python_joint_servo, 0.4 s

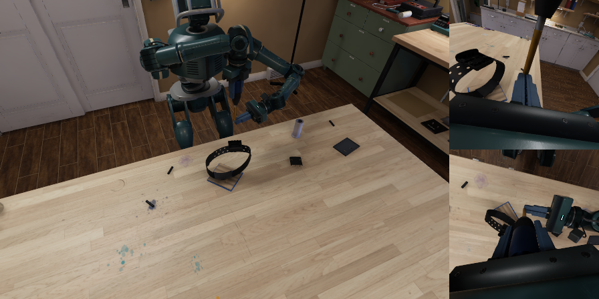R joints 117 7 -88 76 -64 102 -133, 432 24 1110, -1 -1 -100, -42 91 0, 38. L joints 49 51 -58 110 -49 39 -66, 432 35 963, 7 -98 -19, -100 -7 0, 2. Torso joints 337. Base. Camera 1219 -341 1691, -64 26 -72, 37 93 0
right.servo_j([2.038, 0.123, -1.534, 1.328, -1.126, 1.774, -2.318])
right.gripper.move(0.038)
left.servo_j([0.847, 0.887, -1.021, 1.916, -0.862, 0.678, -1.159])
left.gripper.move(0.002)
torso.move(0.337)
base.move(0.000, 0.000, 0.000)

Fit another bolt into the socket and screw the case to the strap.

right.servo_j([1.969, 0.120, -1.442, 1.336, -1.207, 1.828, -2.291])
right.gripper.move(0.028)
left.servo_j([0.841, 0.884, -1.019, 1.912, -0.860, 0.678, -1.167])
left.gripper.move(0.003)
torso.move(0.339)
